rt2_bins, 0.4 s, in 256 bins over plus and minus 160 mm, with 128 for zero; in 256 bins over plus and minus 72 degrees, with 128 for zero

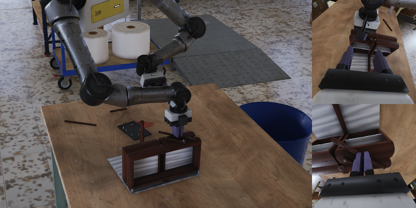R 484 -67 179, 0 0 -100, 49 87 0, 6. L 342 18 274, 80 -47 -36, -51 -86 0, 54. Base. Camera 1321 -1507 1174, -49 74 -46, 83 56 2

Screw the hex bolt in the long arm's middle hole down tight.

0 128 129 128 128 128 36 255 128 128 128 128 128 128 108 128 128 128
